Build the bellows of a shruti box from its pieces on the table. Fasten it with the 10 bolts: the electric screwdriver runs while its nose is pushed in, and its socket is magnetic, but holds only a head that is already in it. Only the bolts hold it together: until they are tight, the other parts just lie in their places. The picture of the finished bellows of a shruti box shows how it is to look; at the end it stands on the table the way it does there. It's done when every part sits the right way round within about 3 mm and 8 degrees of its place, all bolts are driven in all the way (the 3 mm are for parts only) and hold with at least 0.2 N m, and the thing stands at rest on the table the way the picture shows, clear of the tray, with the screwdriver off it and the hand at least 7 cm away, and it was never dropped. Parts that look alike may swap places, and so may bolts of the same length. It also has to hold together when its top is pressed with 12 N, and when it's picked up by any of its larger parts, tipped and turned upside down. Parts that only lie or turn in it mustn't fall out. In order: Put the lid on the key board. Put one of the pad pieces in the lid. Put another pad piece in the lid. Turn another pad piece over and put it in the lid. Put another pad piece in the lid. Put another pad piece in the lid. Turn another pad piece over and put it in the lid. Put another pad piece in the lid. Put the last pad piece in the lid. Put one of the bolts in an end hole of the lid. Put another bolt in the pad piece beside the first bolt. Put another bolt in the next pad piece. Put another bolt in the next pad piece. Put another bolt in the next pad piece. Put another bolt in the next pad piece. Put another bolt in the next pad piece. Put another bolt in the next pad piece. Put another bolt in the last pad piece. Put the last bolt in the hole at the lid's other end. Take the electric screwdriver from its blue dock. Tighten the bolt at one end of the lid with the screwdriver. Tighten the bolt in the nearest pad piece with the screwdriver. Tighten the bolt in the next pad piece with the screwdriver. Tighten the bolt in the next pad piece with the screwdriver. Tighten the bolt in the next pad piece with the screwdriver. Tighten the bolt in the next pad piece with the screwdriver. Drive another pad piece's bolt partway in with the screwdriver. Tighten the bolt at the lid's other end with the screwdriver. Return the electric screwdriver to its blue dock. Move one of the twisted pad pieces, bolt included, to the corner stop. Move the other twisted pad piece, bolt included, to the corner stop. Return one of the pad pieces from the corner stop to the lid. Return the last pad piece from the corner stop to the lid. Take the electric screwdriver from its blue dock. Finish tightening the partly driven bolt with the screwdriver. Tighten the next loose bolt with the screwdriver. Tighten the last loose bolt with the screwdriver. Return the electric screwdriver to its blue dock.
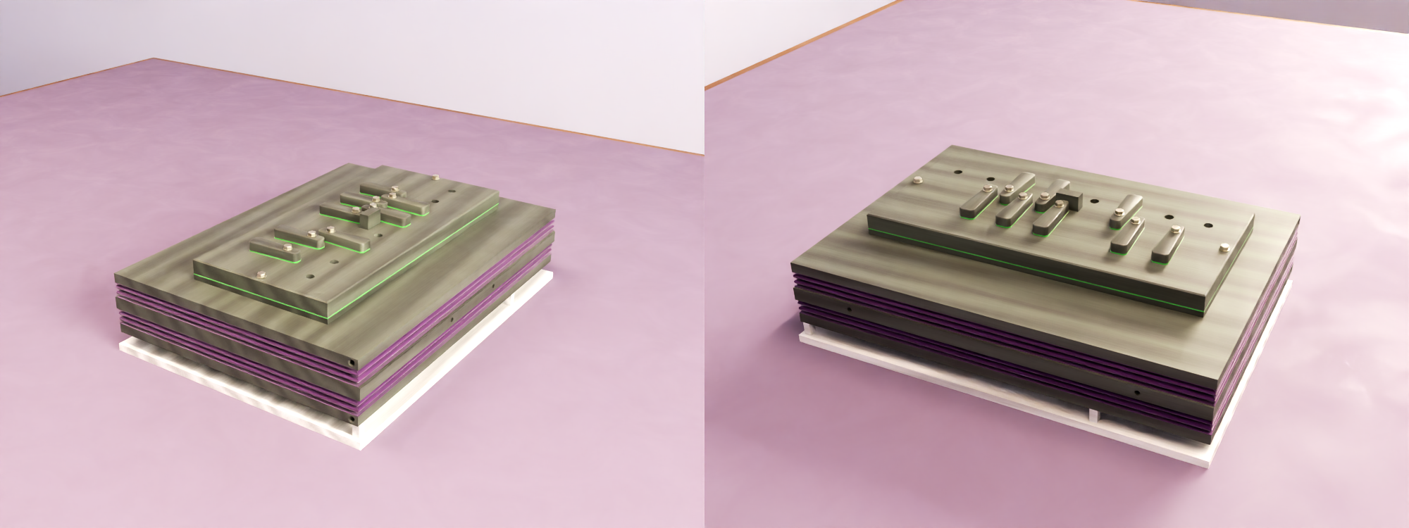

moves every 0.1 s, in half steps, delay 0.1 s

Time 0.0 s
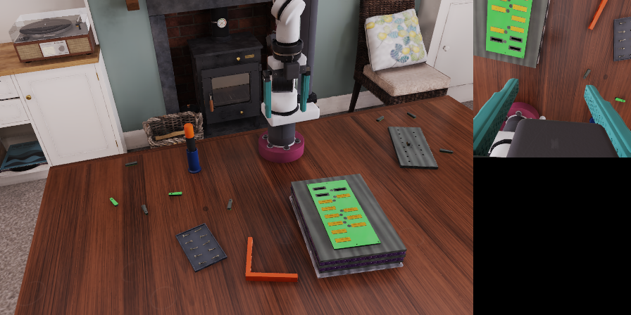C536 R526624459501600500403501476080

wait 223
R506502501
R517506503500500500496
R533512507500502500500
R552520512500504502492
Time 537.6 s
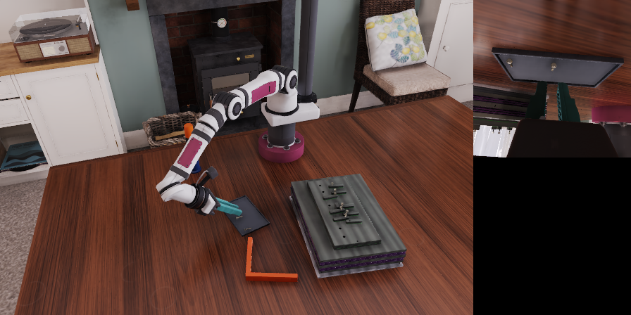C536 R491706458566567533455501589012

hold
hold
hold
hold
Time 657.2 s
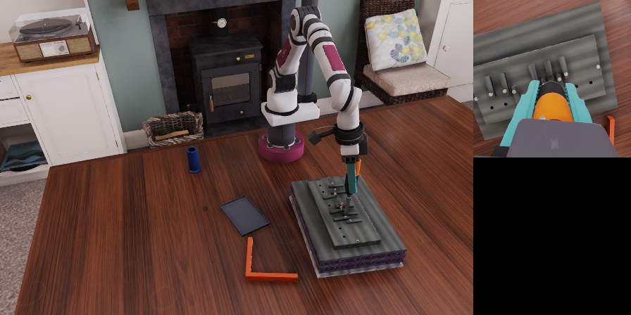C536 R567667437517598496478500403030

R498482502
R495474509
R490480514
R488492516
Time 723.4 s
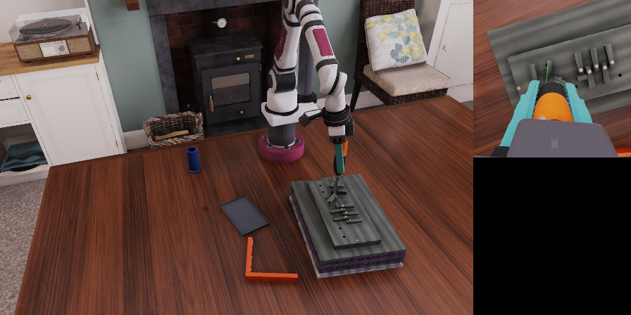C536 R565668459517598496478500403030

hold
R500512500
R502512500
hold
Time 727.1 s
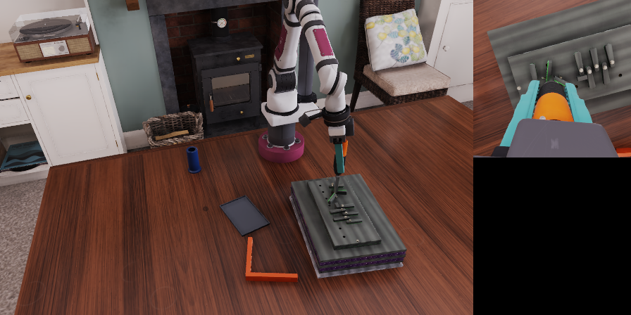C536 R565668459517598496478500403030

hold
hold
R500512500
hold
hold
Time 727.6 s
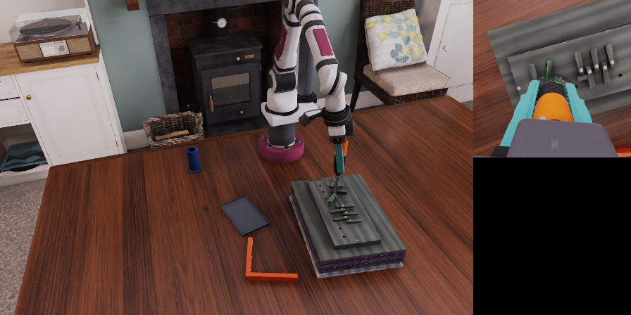C536 R565668458517598496478500403030

hold
hold
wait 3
R502508502
R502504502
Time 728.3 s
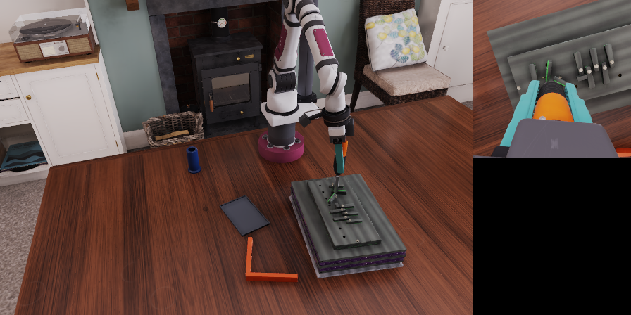C536 R565668458517598496478500403030

R500500502
R500498500
R500500500
hold
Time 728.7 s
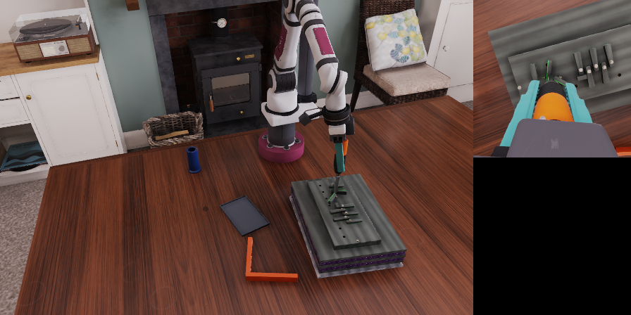C536 R565667459517598496478500403030

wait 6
R502506500
R502512500
R500514502
R500512502
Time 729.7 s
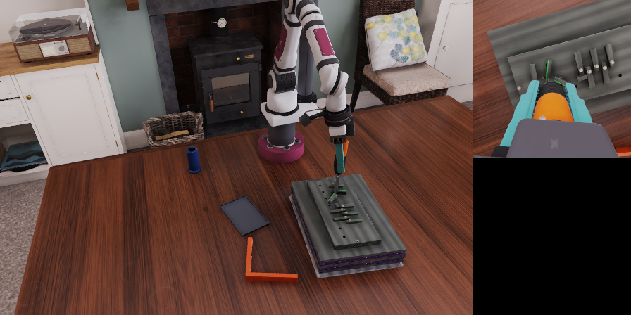C536 R565668459517599496478500403030

hold
R502512502
hold
R500512502
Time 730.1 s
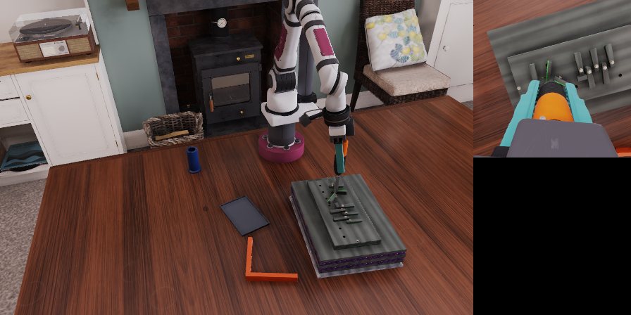C536 R565668459517599496478500403030

hold
R500514502
hold
hold
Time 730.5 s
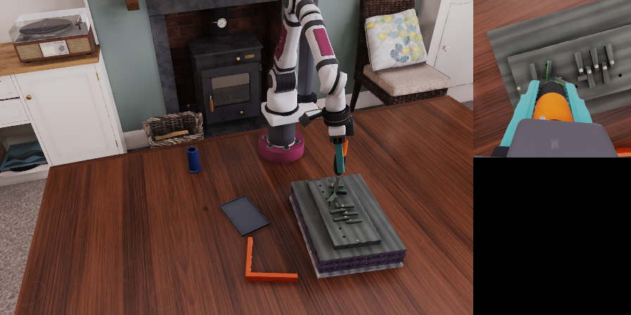C536 R565668459517598496478500403030

hold
hold
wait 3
R498512502
R498510502
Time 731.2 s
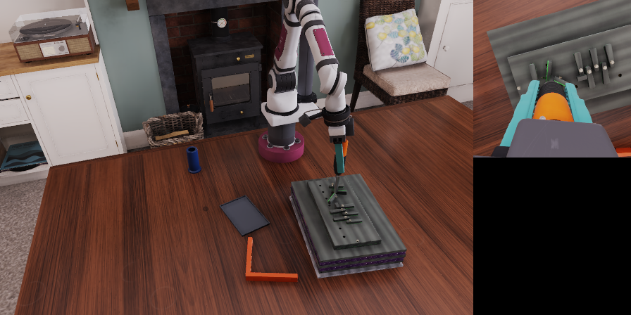C536 R565668459518598496478500403030

R500504502
R500500500
R500498500
R500500500
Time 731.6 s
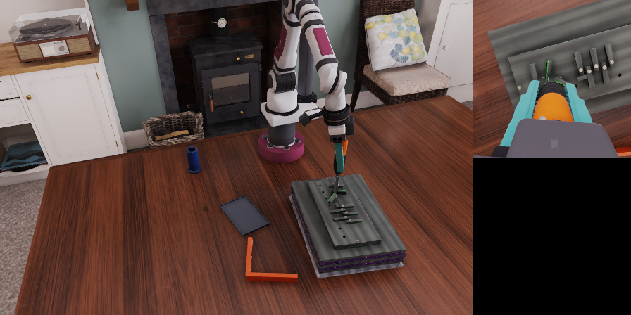C536 R565667459517598496478500403030

hold
hold
hold
hold
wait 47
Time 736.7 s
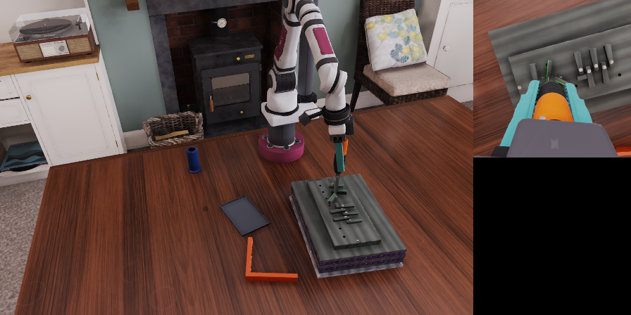C536 R565667459517598496478500403030

hold
hold
hold
hold
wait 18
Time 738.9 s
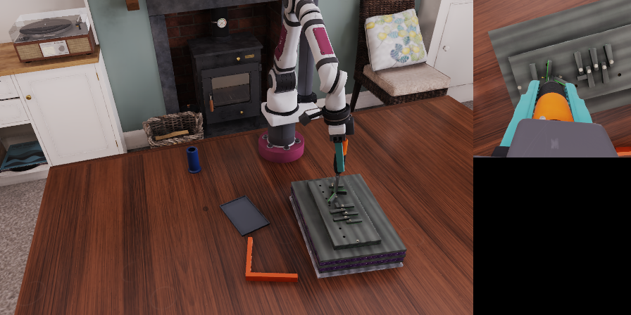C536 R565667459517598496478500403030

hold
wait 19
R500502500
R500500500
R502496500
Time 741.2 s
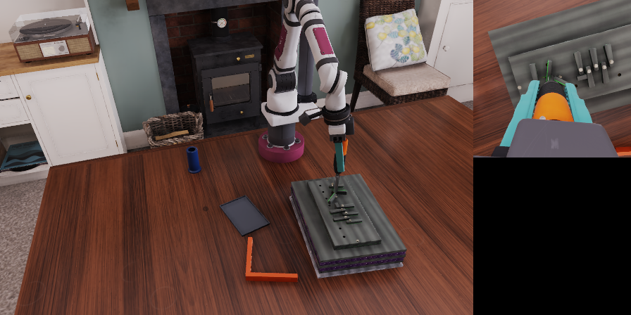C536 R565667459517598496478500403030

R500492502
R500484502
R500478500
R501478504
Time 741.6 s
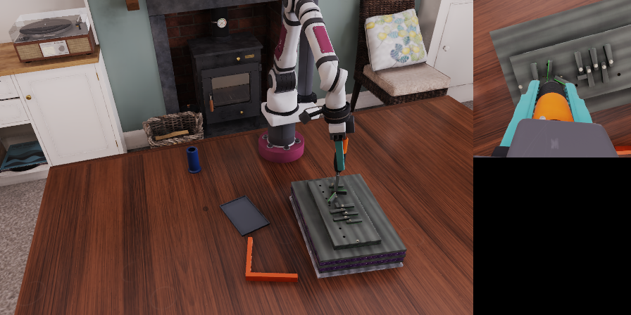C536 R565664459517598496478500403030

R500484514
R500490516
R500496514
R500498510
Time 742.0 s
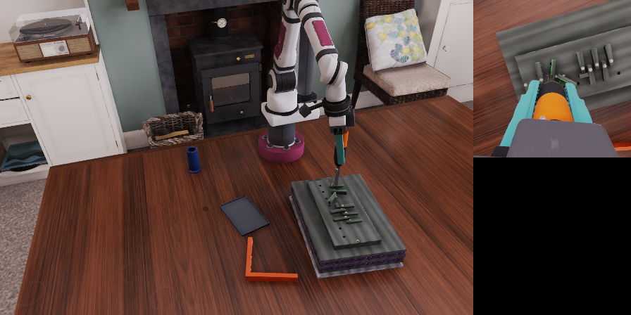C536 R565662461517598496478500403030

hold
hold
hold
hold
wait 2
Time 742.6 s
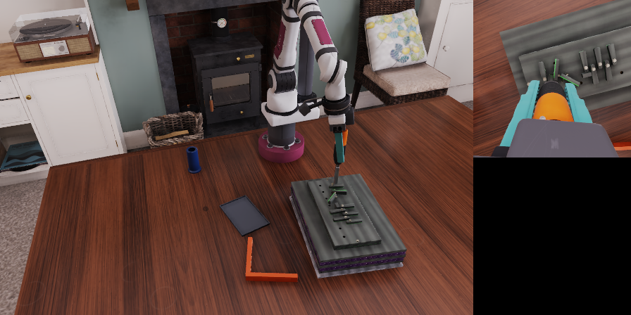C536 R565662462517598496478500403030

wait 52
R499500504
R498502512
R496504515
R496508515
R498510510
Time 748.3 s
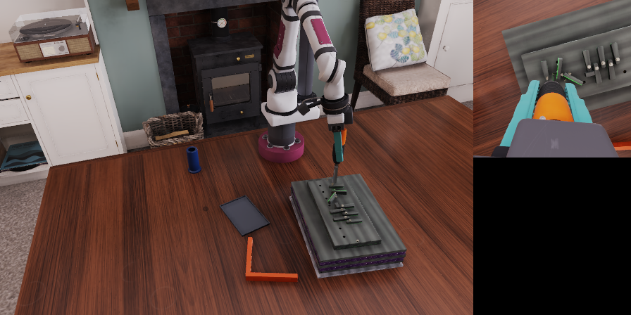C536 R564663465517598496478500403030

R501510504
R500508500
R500506498
R498504500
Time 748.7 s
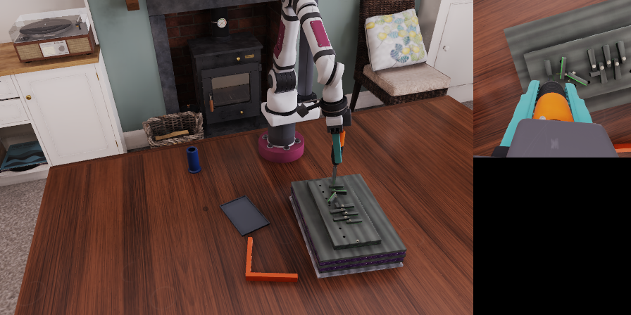C536 R564665466517599496478500403030

R498504502
R499506504
R501508504
R503508504
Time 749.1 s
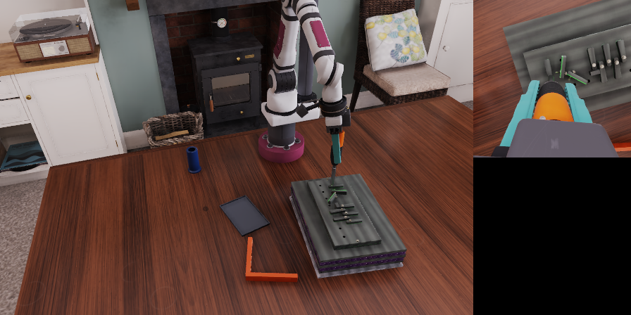C536 R564666466517599496478500403030

R502508502
hold
hold
hold
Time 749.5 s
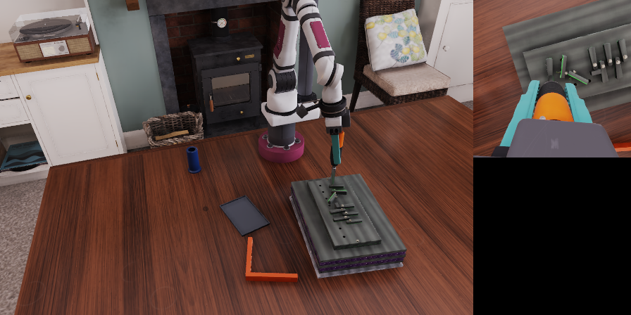C536 R564666466516599496478499403030

R502504502
R500500502
R500498502
hold
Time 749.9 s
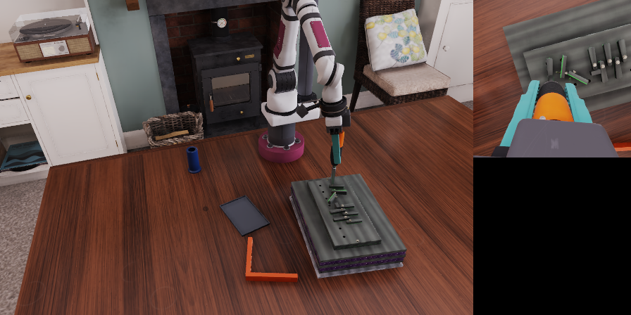C536 R564665466517599496478499403030

hold
hold
hold
hold
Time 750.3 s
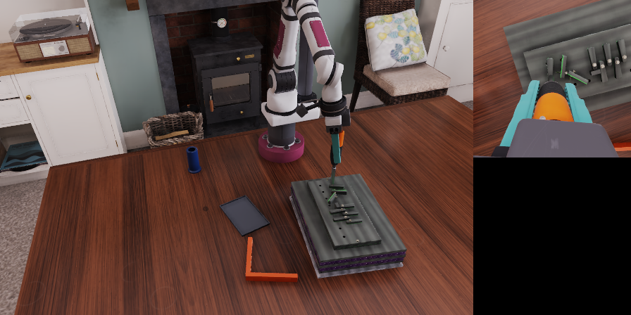C536 R564665466516599496478500403030

hold
hold
hold
hold
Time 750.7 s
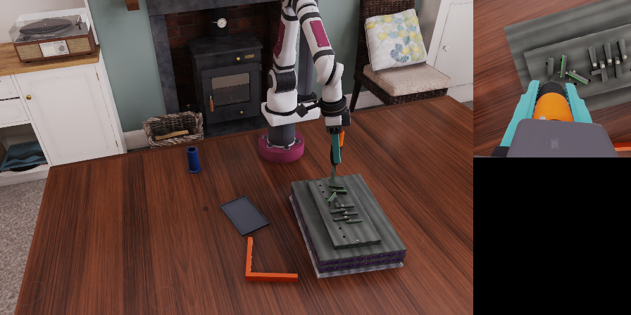C536 R564665466516599496478500403030

R502500500
R502498500
R502496500
R500494500
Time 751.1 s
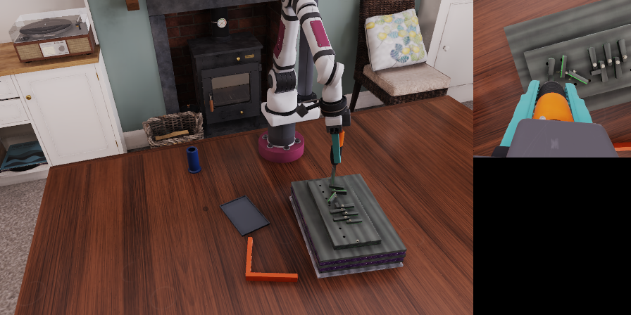C536 R564665466517599496478500403030

R500496500
hold
R502502500
R500504500
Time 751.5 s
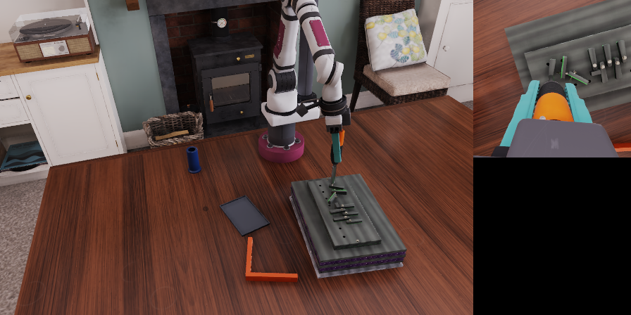C536 R564665466517598496478500403030

R500504500
R500506500
R500508502
R500508502
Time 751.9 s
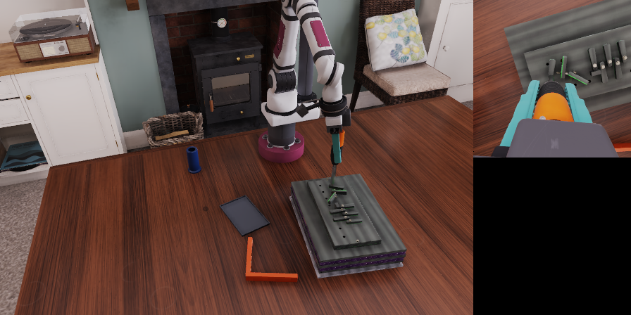C536 R564665466517599496478500403030

hold
R500508502
hold
hold
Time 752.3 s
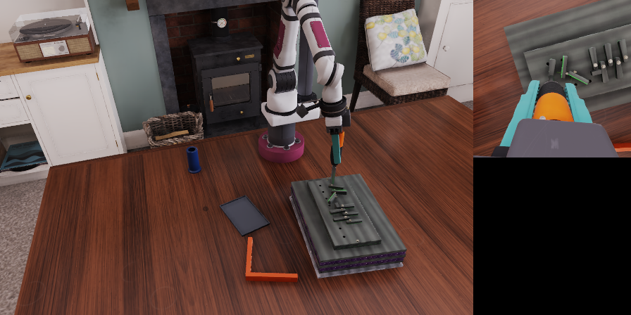C536 R564666466516599496478500403030

R502502500
R502500502
R500500502
R500500502
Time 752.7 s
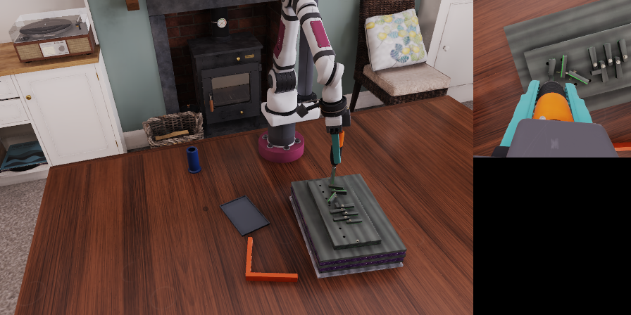C536 R564665466516599496478500403030

hold
R502502500
hold
hold
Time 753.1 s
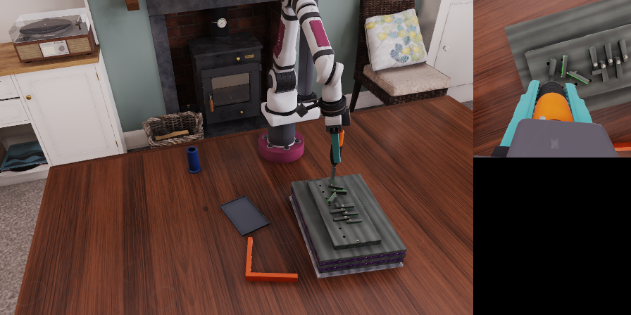C536 R564665466516599496478500403030

hold
hold
R500498500
R500494500
R500486500
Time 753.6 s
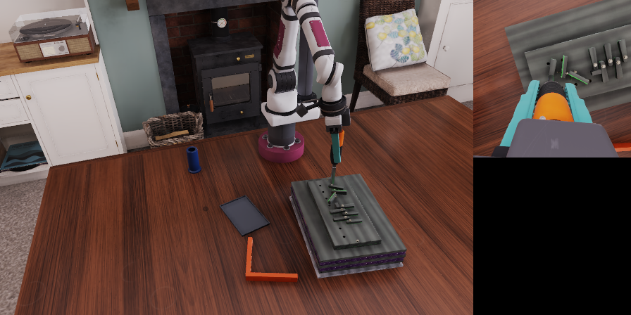C536 R564665466517598496478500403030

R502480502
R507482505
R511488508
R511494508
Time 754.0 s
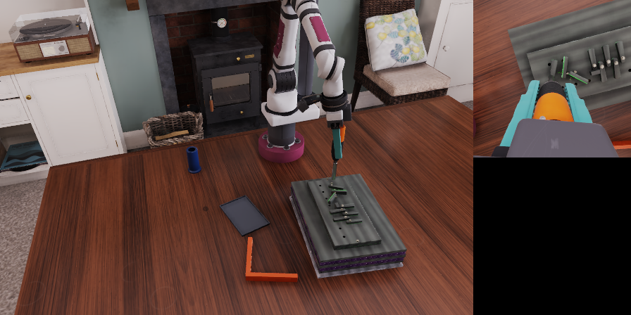C536 R565662467517598496478500403030

R509498507
hold
hold
R500498500
hold
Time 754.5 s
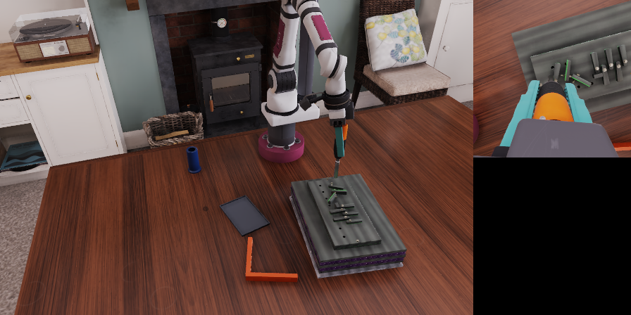C536 R566661468517598496478500403030

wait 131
R498500498
R493502495
R489504494
R487506492
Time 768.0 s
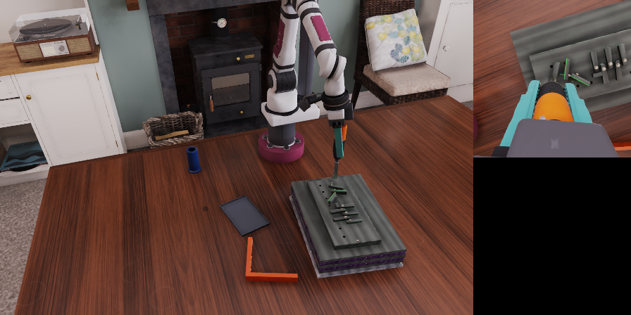C536 R565662467517598496478500403030

R487508492
R493510495
R500508498
R502506500
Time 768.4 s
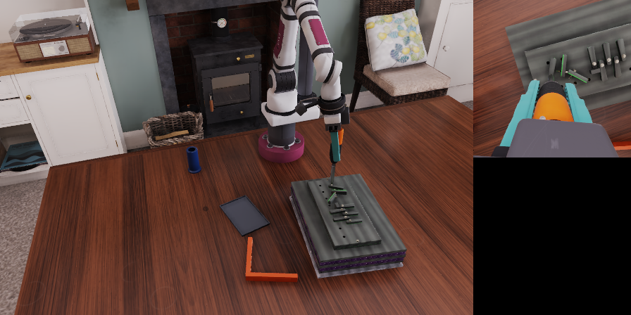C536 R563664466517598496478500403030

R500504500
R500502500
R500502500
hold
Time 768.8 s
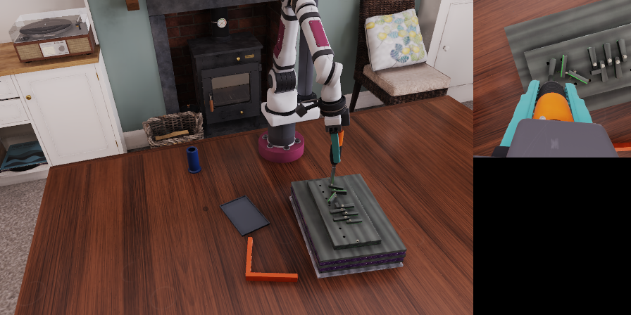C536 R563665466517598496478500403030

R500500502
hold
R500500500
hold
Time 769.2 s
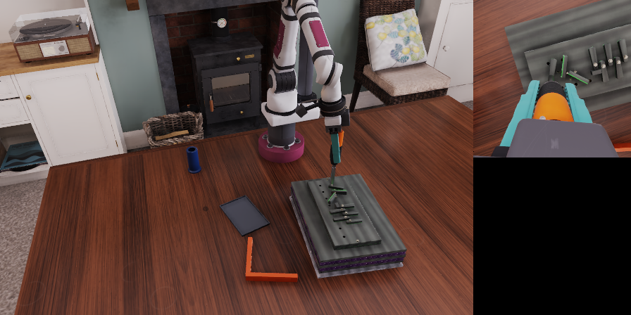C536 R563665466517598496478500403030

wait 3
R500500500
hold
R500502500
R502502500
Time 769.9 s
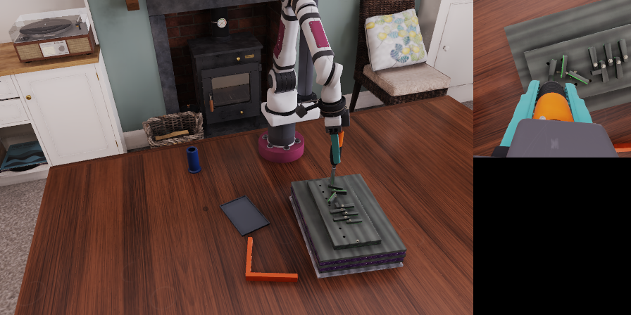C536 R563666466517598496478500403030

R502504500
R502506500
R500506500
R500506500
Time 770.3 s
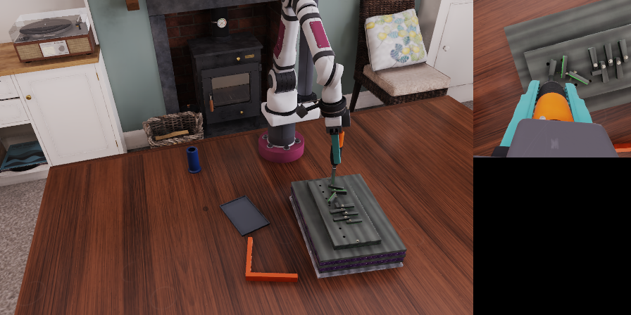C536 R564666466517599496478500403030

R500504500
R502502500
R502500500
R502498500
